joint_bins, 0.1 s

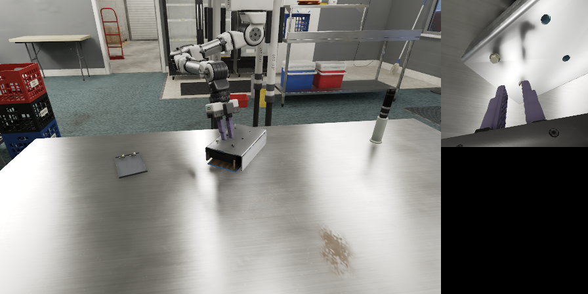R joints 79 75 -90 105 74 -74 -5, 750 -184 110, 32 13 -94, -50 87 -5, 22. Torso joints 678. Base. Camera 1593 -305 520, -88 10 -47, 12 99 -1

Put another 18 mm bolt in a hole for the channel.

131 136 125 129 126 127 113 62 128 128 128 128
